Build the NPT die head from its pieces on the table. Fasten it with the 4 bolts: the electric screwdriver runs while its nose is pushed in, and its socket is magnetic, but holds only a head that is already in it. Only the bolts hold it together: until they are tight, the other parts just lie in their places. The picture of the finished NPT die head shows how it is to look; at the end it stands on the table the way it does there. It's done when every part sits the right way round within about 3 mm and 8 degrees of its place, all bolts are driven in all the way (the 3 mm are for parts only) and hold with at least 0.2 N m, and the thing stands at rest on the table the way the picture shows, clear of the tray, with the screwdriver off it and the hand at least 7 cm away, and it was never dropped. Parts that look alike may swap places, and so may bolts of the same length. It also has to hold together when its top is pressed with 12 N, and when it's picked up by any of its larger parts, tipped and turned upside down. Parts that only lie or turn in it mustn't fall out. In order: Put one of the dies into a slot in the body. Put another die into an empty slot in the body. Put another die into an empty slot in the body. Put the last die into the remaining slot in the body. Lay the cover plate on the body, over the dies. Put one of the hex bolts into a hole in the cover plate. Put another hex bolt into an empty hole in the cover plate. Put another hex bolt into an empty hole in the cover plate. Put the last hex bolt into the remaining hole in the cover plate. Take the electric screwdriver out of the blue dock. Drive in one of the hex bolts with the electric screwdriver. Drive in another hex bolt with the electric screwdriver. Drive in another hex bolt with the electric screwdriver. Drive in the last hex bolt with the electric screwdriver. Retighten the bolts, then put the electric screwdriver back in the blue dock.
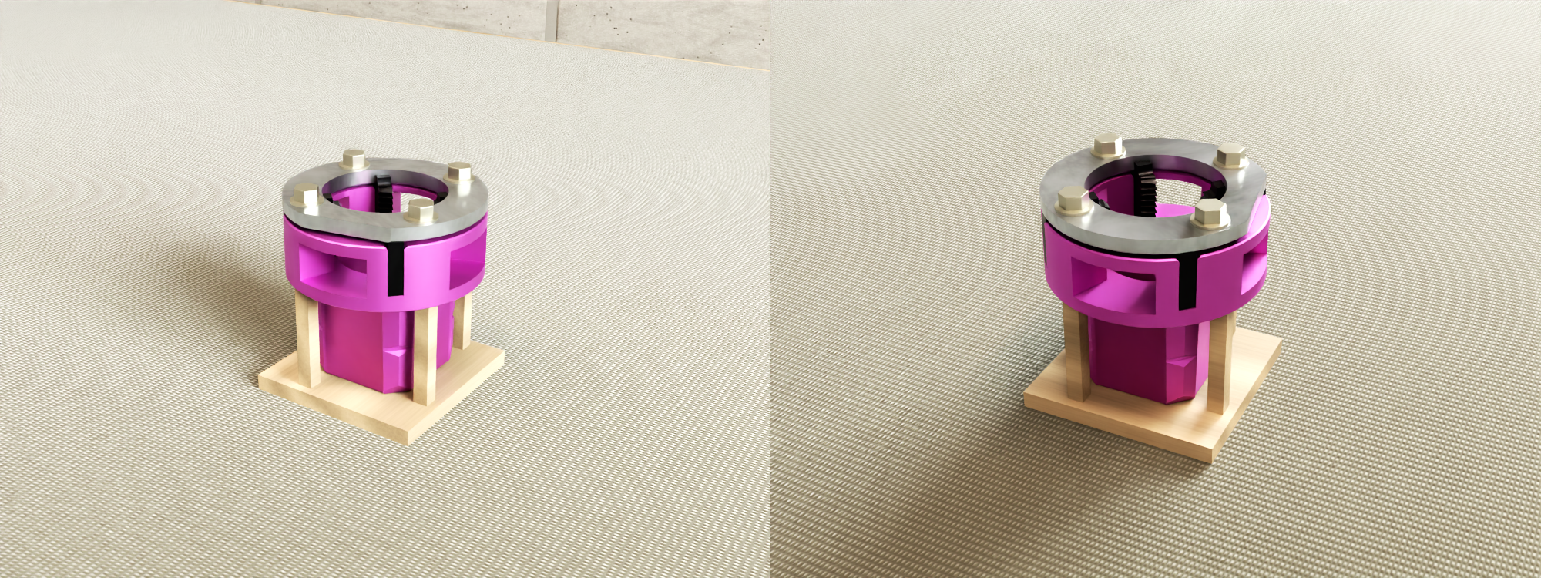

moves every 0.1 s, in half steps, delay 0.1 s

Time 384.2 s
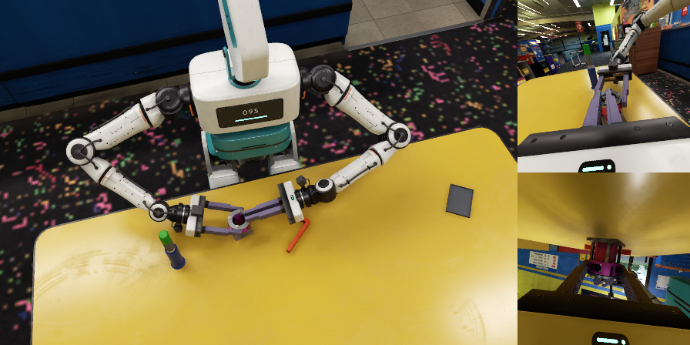C557 R470827420597522494506502600072e347774457 L470817418404519478478502598010e595797479

hold
L500504500
hold
L500508500
L500510500
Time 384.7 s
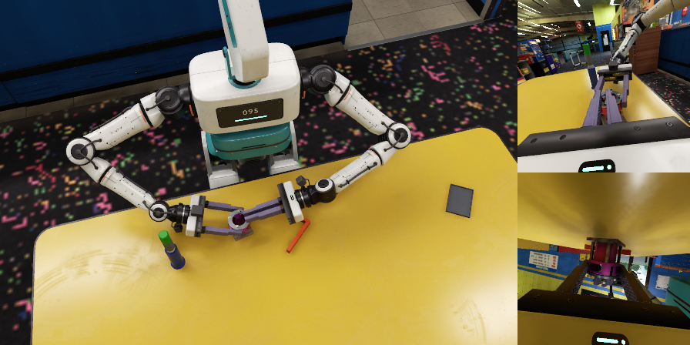C557 R470827420597522494506502600072e347774457 L470817418404519478478502598010e595797479

L499514501
L499518501
hold
L500500500501500499500
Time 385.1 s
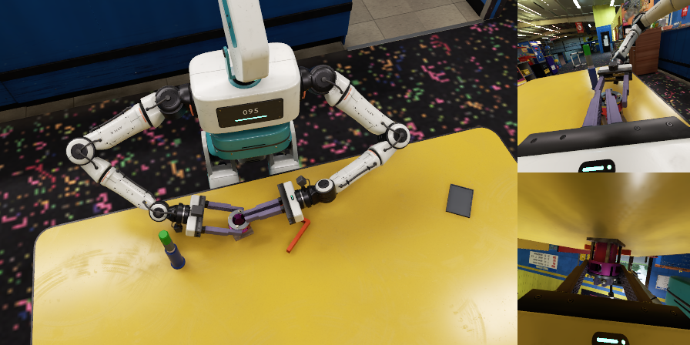C557 R470827420597522494506502600072e347774457 L470817418404518478478502598010e595798480

L499500501
hold
hold
hold
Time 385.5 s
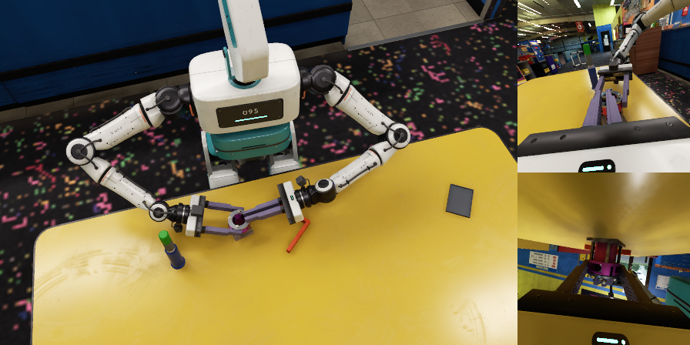C557 R470827420597522494506502600072e347774457 L470817418404519478478502598010e595798479

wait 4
L500500500501502499500
hold
L501502501
hold
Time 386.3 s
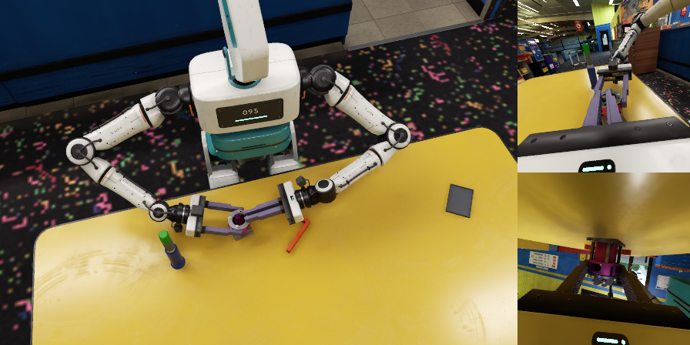C557 R470827420597522494506502600072e347774457 L470817418404519479479501598010e595797479

hold
hold
L503504500
L500508500
L500512500
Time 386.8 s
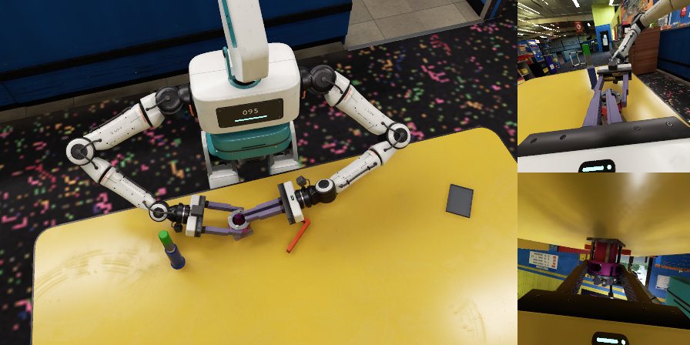C557 R470827420597522494506502600072e347774457 L470817418404519479479502598010e595798479

L500514500
L500518500
hold
L499500501501500499500
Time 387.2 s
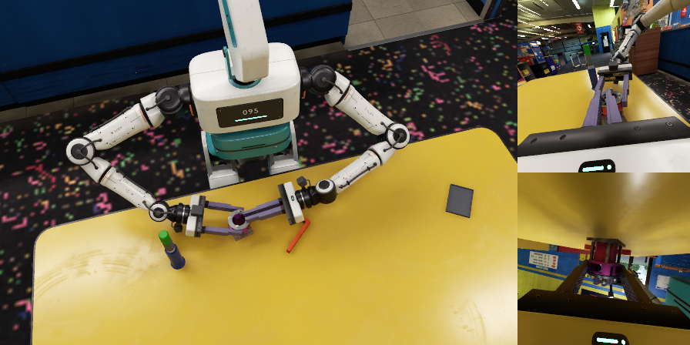C557 R470827420597522494506502600072e347774457 L470817418404518478478502598010e595799480

hold
hold
hold
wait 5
L501500501501500499500
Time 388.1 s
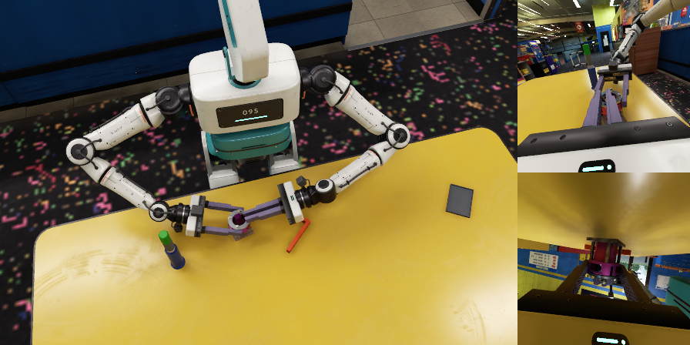C557 R470827420597522494506502600072e347774457 L470817418404518478478502598010e595798480

hold
hold
L500496500
L500494500
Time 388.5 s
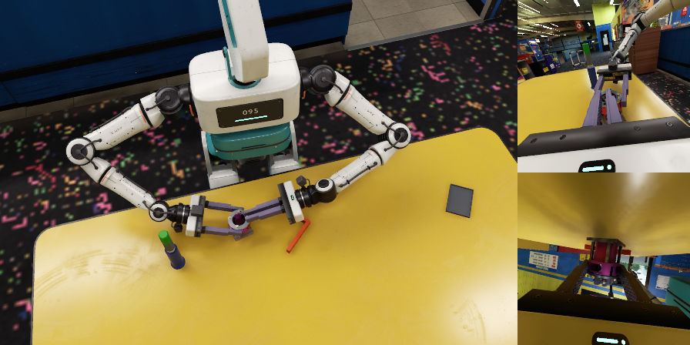C557 R470827420597522494506502600072e347774457 L470817418404519479478501598010e595797480

L500496500
L500496500
hold
hold
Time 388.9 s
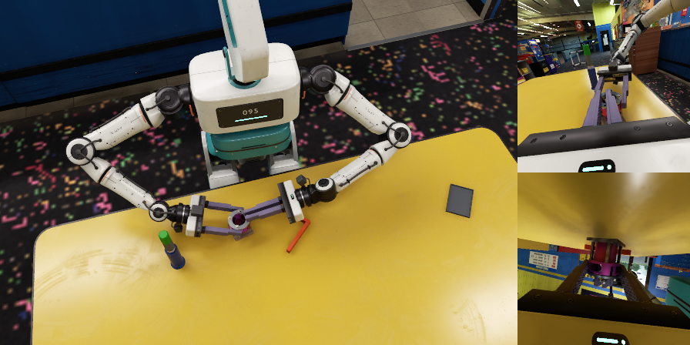C557 R470827420597522494506502600072e347774457 L470816418404519479478501598010e596797479

hold
hold
hold
hold
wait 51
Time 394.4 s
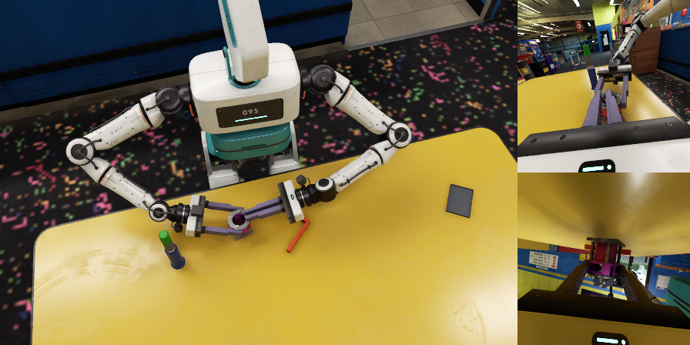C557 R470827420597522494506502600072e347774457 L470816418404519479478501598010e596797479

hold
hold
hold
hold
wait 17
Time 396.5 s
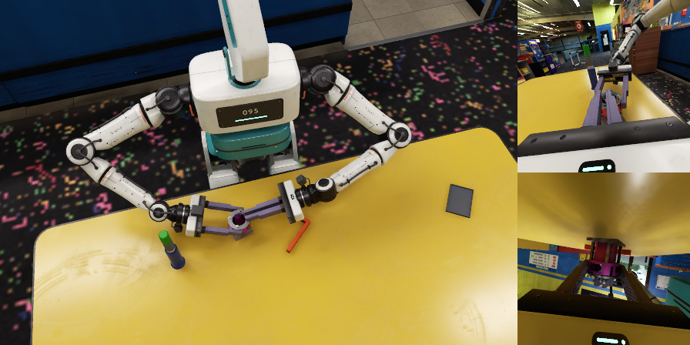C557 R470827420597522494506502600072e347774457 L470816418404519479478501598010e596797479

hold
hold
hold
hold
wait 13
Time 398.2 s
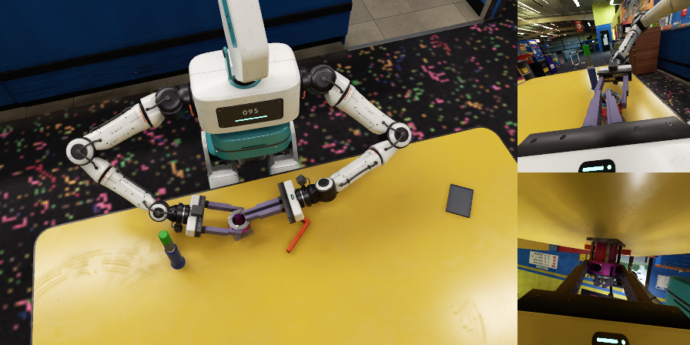C557 R470827420597522494506502600072e347774457 L470816418404519479478501598010e596797479

hold
hold
hold
hold
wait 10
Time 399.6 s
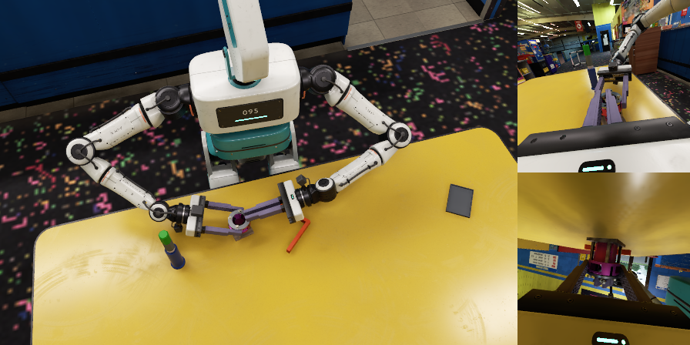C557 R470827420597522494506502600072e347774457 L470816418404519479478501598010e596797479

L503496500
L506492500
L511490500500500497500
L520492499498502493500
L535498494498504482500
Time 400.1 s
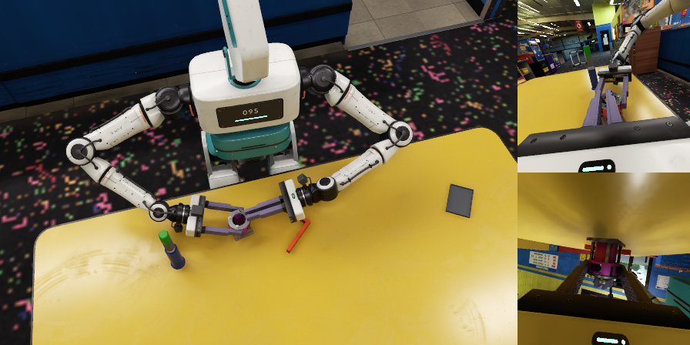C557 R470827420597522494506502600072e347774457 L471814418404520478478502598010e597795480

L551504489499504472500
L570516486497506459500
L584526482496508448500
L593530479498510441500
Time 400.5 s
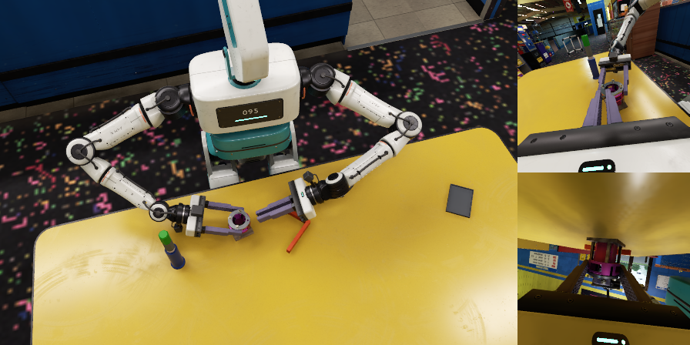C557 R470827420597522494506502600072e347774457 L482816416410539481483508598010e602782479

L598530476498512438500
L601530476498514438500e493442472
L602528478500516438500
L604526476503518438500
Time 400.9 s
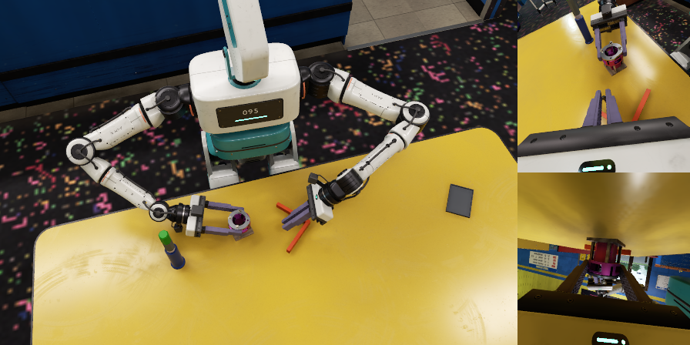C557 R470827420597522494506502600072e347774457 L504823411435575486497516599010e603768475

L602526475505518439500
L600526478508520442500
L594524481508520444500e466468455
L577524484507516454500
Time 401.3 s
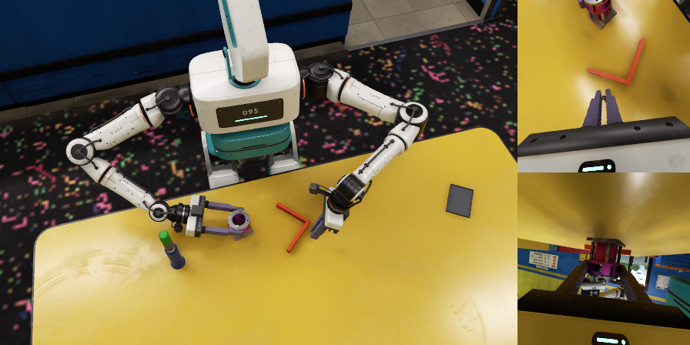C557 R470827420597522494506502600072e347774457 L527829406473596495517509598010e597760466

L558526488506512464500
L534530493503508479500
L517532496502504489500
L506532500
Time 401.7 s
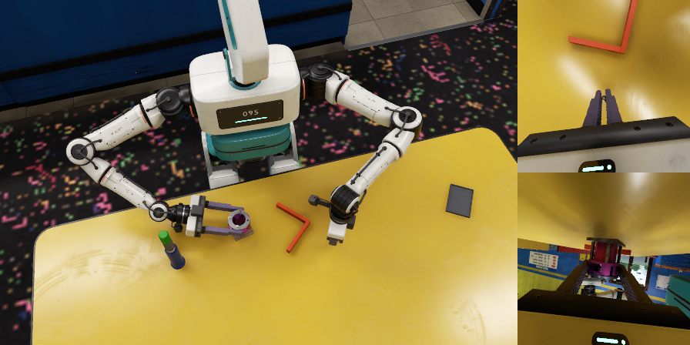C557 R470827420597522494506502600072e347775458 L541835403500600501527499596010e592758460

L501528501
L501524501
L501518501
L500510500
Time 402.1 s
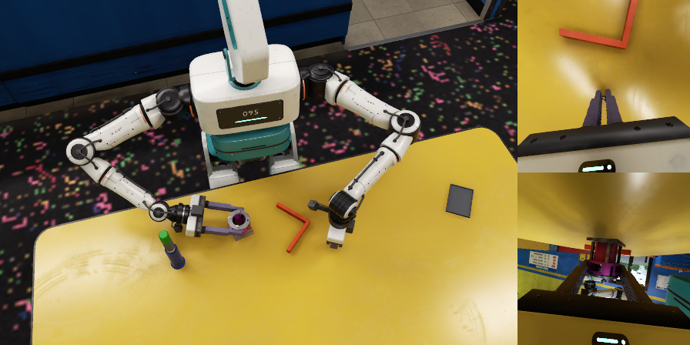C557 R470827420597522494506502600072e347775458 L542841403502600501527498596010e592760459

L500506500
L500506500
hold
hold
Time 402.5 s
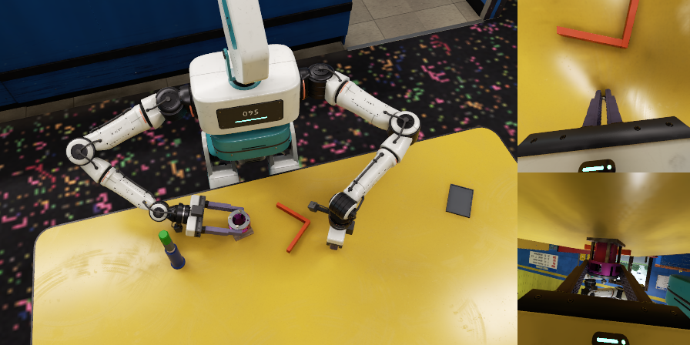C557 R470827420597522494506502600072e347775458 L542843403502600501527499596010e592761459

L500500500
hold
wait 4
L500500500500500500515
hold
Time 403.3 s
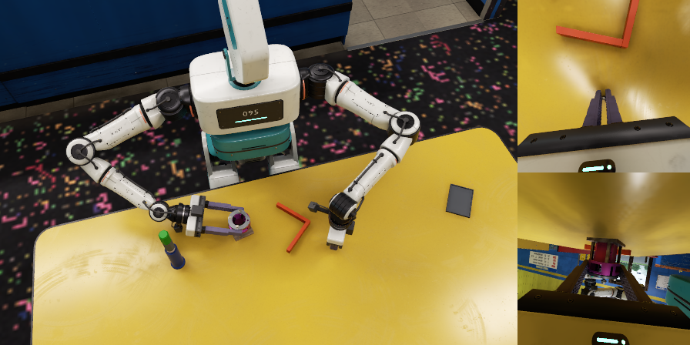C557 R470827420597522494506502600072e347775458 L542843403502600501527498596010e592761459

L500500500500500500504
hold
hold
hold
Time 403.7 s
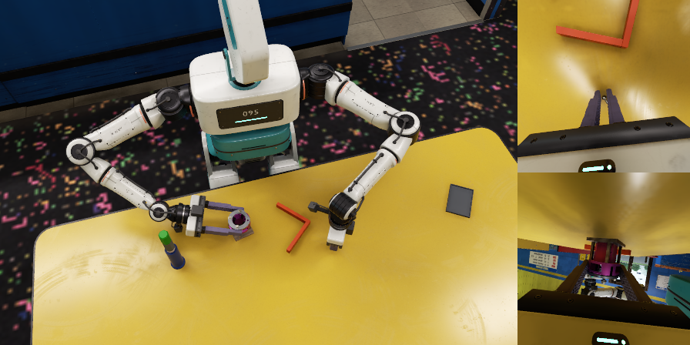C557 R470827420597522494506502600072e347775458 L542843403502600501527498596014e592761459

L500500500500500500505
hold
hold
hold
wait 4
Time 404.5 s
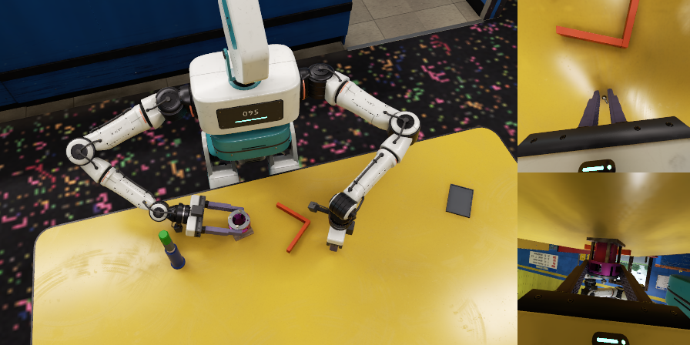C557 R470827420597522494506502600072e347775458 L542843403502600501527498596019e592761459

hold
hold
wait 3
L500496500
L500490500500500500503
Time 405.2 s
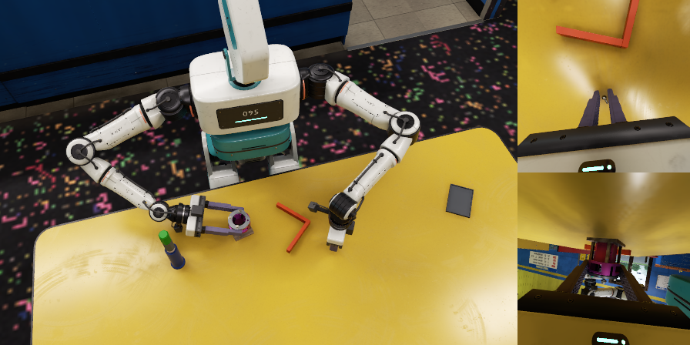C557 R470827420597522494506502600072e347775458 L542843403502600501527498596019e592761459

L500486497500496500500
L500482497500492500500
L500482497500484500500
L501486499500476500500
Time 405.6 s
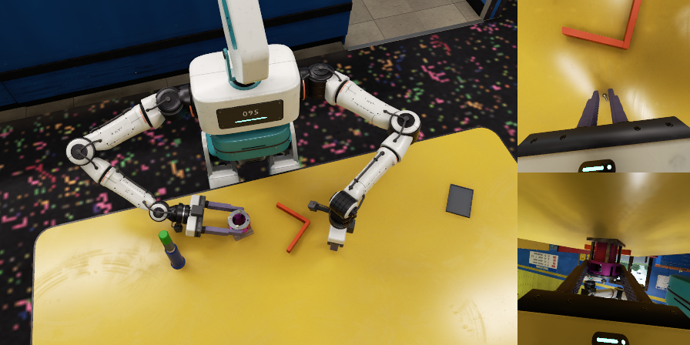C557 R470827420597522494506502600072e347775458 L542840403502600501523499597022e592760459

L500492497500474500500
L500496497500474500500
L499500499500478500500
L497502500500484500500
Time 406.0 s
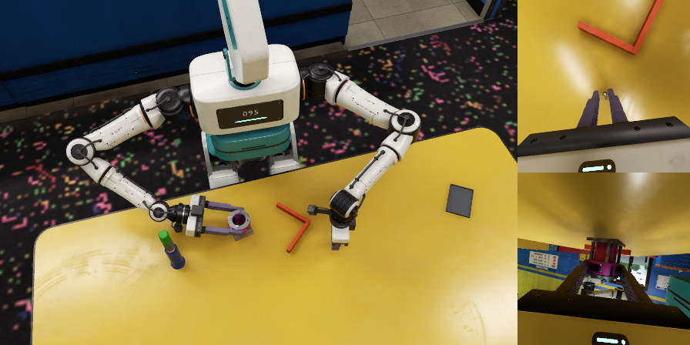C557 R470827420597522494506502600072e347775458 L543838402502600501503499600022e592760459

hold
hold
hold
hold
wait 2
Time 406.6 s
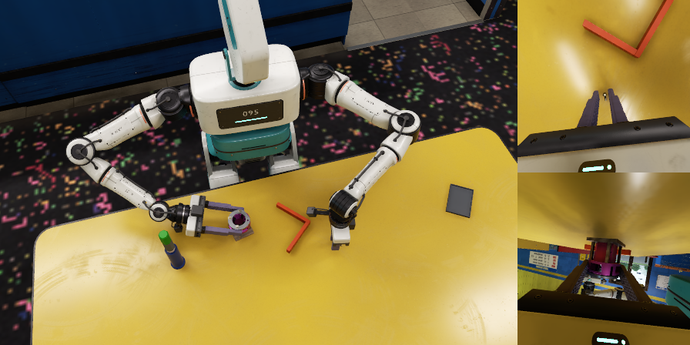C557 R470827420597522494506502600072e347775458 L542838402502600501498499600022e591760459

hold
hold
hold
hold
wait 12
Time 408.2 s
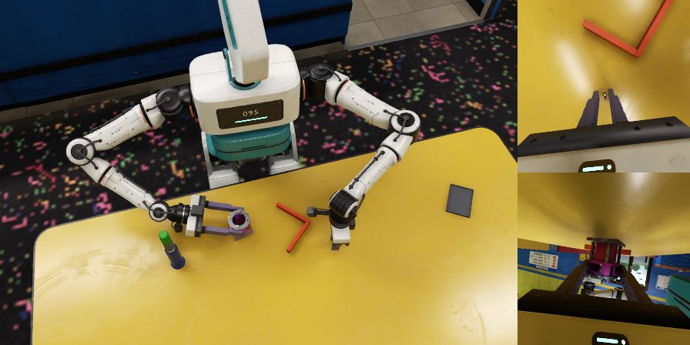C557 R470827420597522494506502600072e347775458 L542838402502600501498499600022e591760459

hold
hold
hold
hold
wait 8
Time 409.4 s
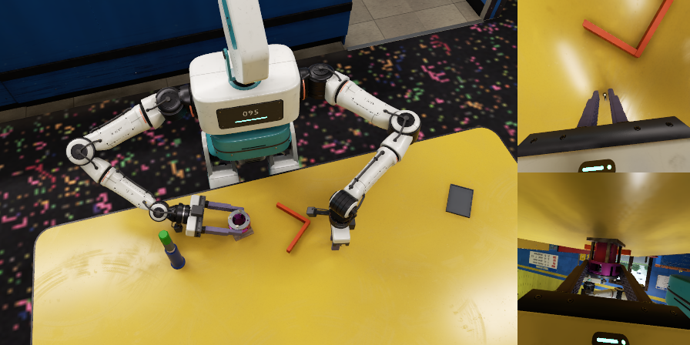C557 R470827420597522494506502600072e347775458 L542838402502600501498499600022e591760459

hold
hold
hold
hold
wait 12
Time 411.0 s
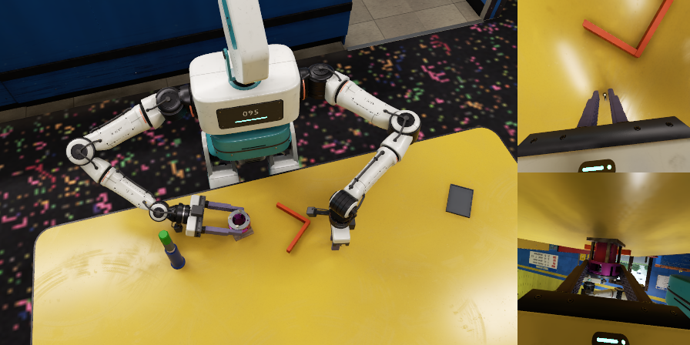C557 R470827420597522494506502600072e347775458 L542838402502600501498499600022e591760459

hold
hold
hold
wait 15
L500502500500498500494
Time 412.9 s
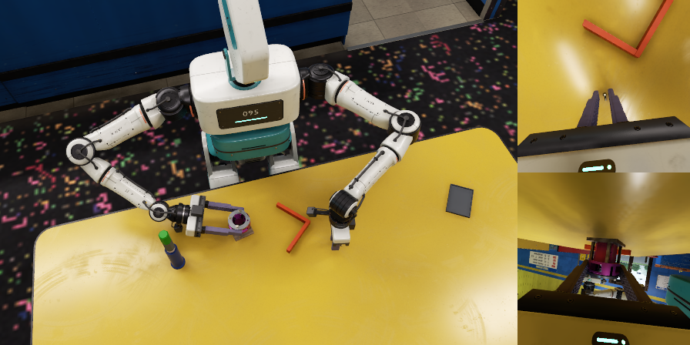C557 R470827420597522494506502600072e347775458 L542838402502600501498499600022e591760459

L500506500
L500510503
L499514504500500500504
L499518504
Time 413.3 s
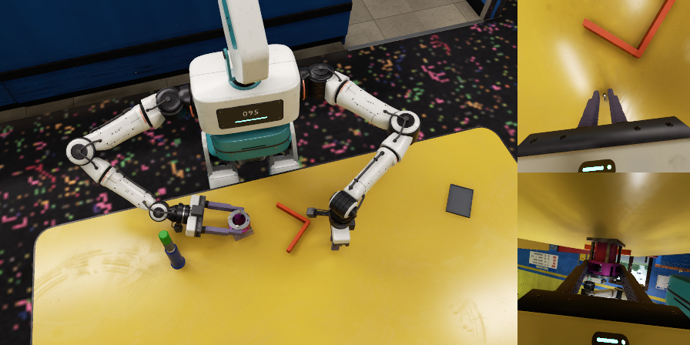C557 R470827420597522494506502600072e347775458 L542839402502600501498499600016e592760459

L499516501
L500512500
L501508499
L500504497
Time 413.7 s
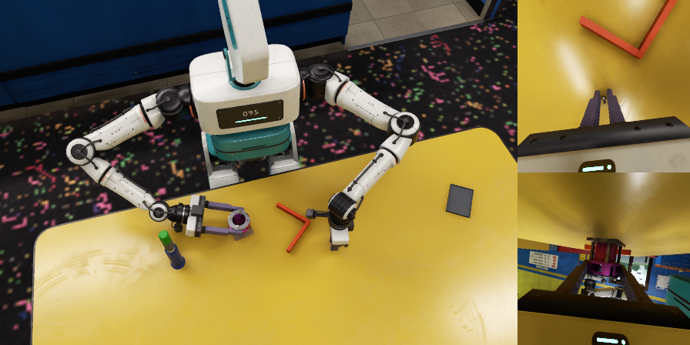C557 R470827420597522494506502600072e347775458 L542843403502600501498499600016e591762459

hold
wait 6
L500502500500500500484
hold
hold
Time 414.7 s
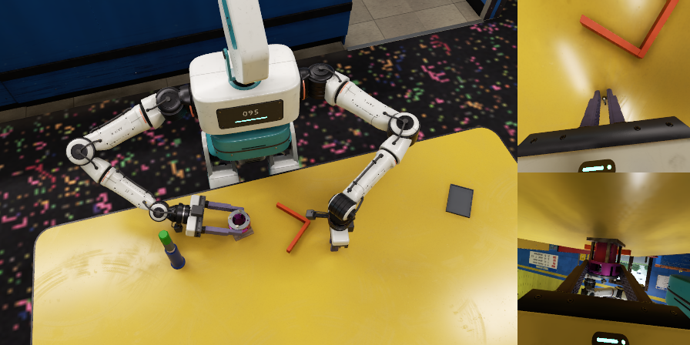C557 R470827420597522494506502600072e347775458 L542843403502600501498499600016e591762459

hold
hold
hold
hold
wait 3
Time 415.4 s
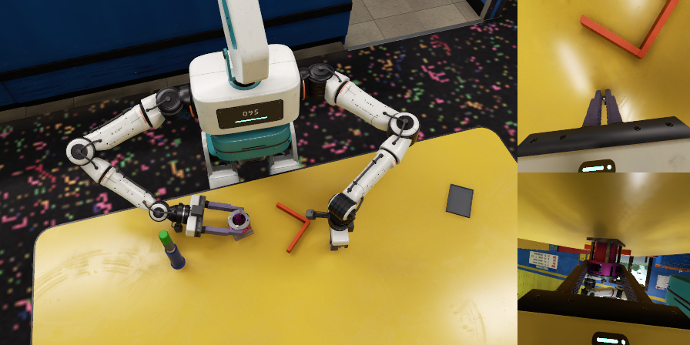C557 R470827420597522494506502600072e347775458 L542843403502600501498499600011e591762459

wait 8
L500498500
L500490500
L496474502499500501500e504484504
Re500500500 L492460503497500506500
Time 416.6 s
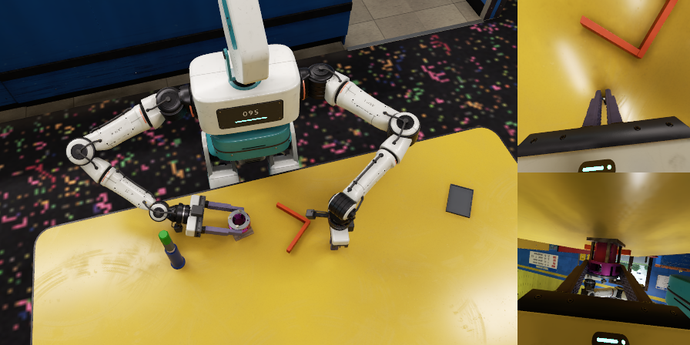C557 R470827420597522494506502600072e347775458 L542842403502600501498499600011e591762459

L479454508498498514500e513484518
L462452514495496526500
L440452518493494540500
L420460524492492553500
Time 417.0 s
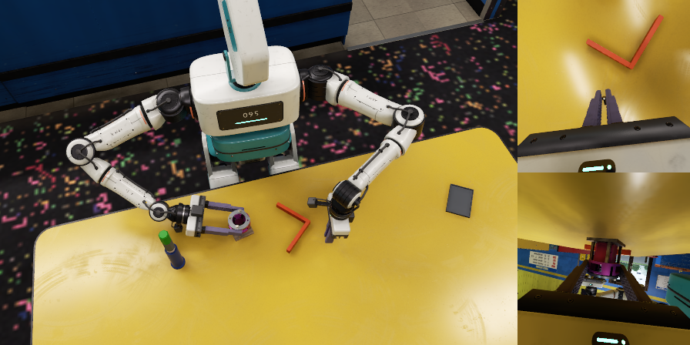C557 R470827420597522494506502600072e347776458 L535831405487599497495502600011e595759463

L406462528490492561500
L399458527488492566500e535532559
L394458527491492568500
L392460528491492568500
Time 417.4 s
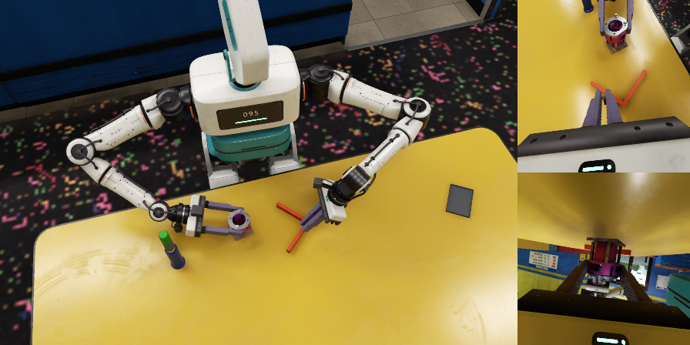C557 R470827420597522494506502600072e347776458 L513821411444582488487505599011e603764475

L396458530491494568500
L399456530491494568500
L406462525494494563500
L419474520495496553500
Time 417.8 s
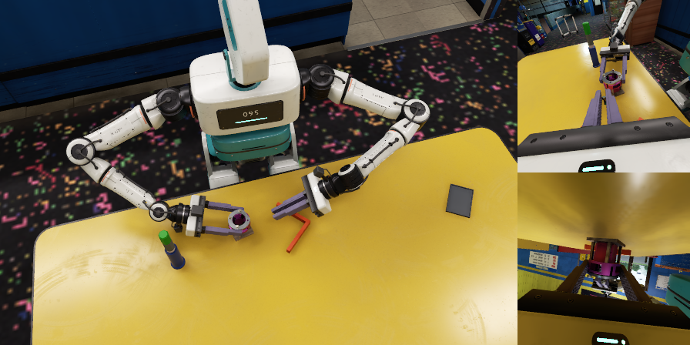C557 R470827420597522494506502600072e347775458 L490812418412544481480502598011e606775483

L430488511496498537500
L441502502497498521500
L450512495499500510500
L460518490
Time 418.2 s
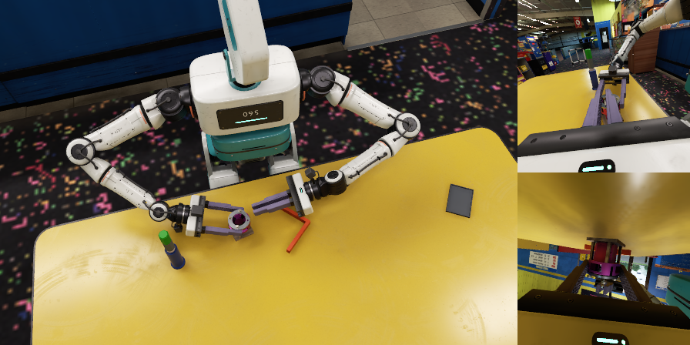C557 R470827420597522494506502600072e347775458 L476809420404521479479500598011e601789482

L471520493
L483518495
L492514500
L497512503
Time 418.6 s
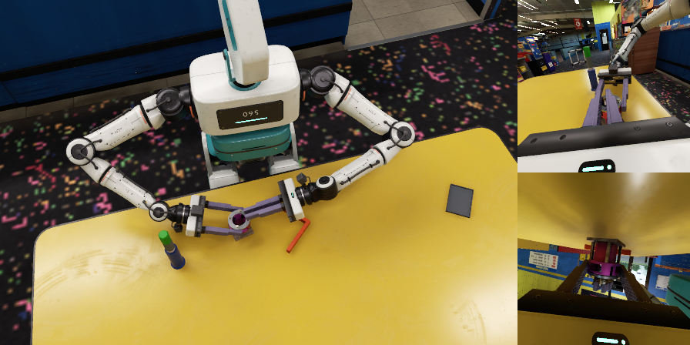C557 R470827420597522494506502600072e347775458 L470813418404521480479499598011e597793477

L500508500
L501506499
L500504500
hold
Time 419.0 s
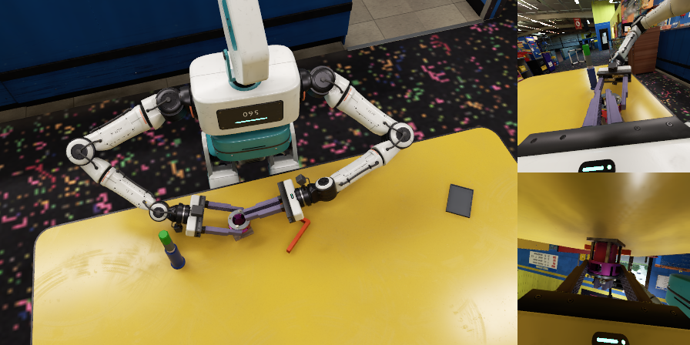C557 R470827420597522494506502600072e347775458 L470815418404521480479499598011e597794477

hold
hold
hold
hold
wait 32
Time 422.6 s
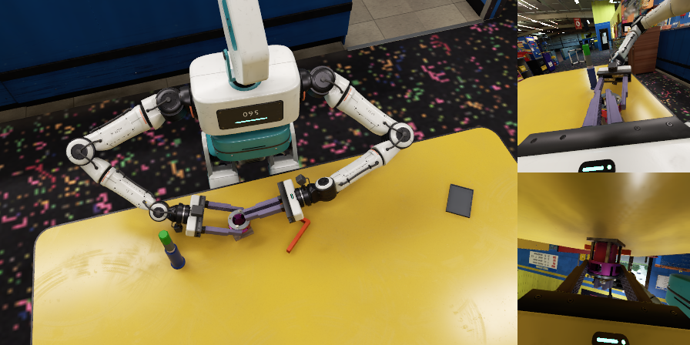C557 R470827420597522494506502600072e347775458 L470815418404521480479499598011e597794477

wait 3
L500504497
L500506497
L500502497
L501500499
L500502500e500496500
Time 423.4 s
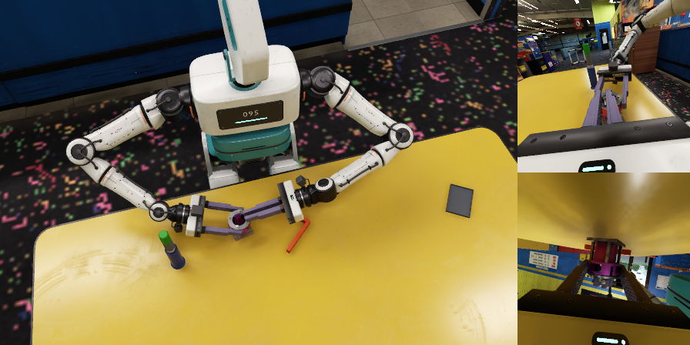C557 R470827420597522494506502600072e347775458 L470816418404521480479499598011e596795477

L500504500
L500504500
L499504499
hold
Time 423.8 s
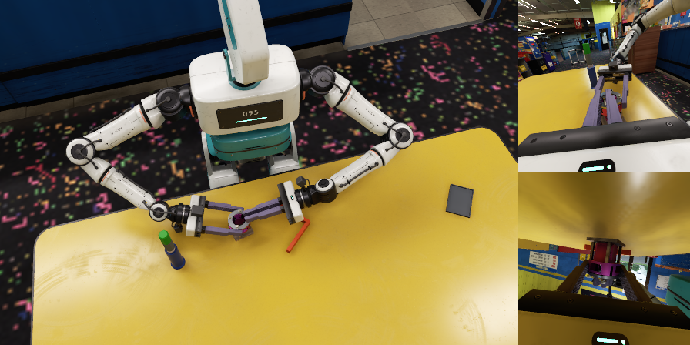C557 R470827420597522494506502600072e347775458 L470816418404521480479499598011e596795477

L500502500
L501502501
L501504501
hold
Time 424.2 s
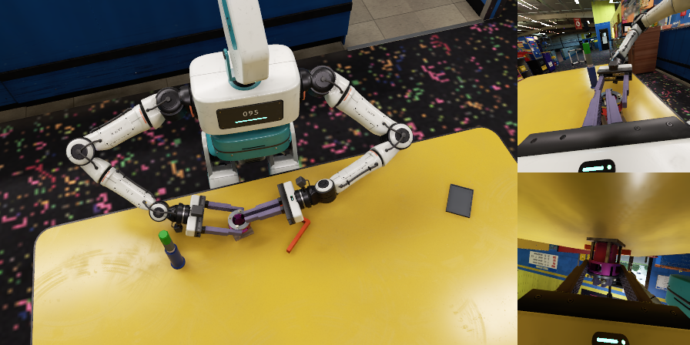C557 R470827420597522494506502600072e347775458 L470817418404521480479500598011e596795477

L500506500
L500510500
L501512501
L501516501
